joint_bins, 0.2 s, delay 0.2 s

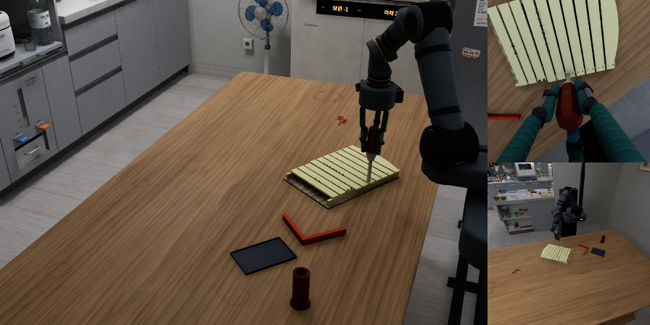R joints -3 55 25 107 -15 56 116, 432 -269 150, 0 -1 -100, -5 -100 1, 32. Torso joints 710. Base. Camera 192 1249 945, 34 -80 -49, -92 -39 -2

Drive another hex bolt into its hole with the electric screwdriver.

128 128 128 128 128 128 128 39 128 128 128 128
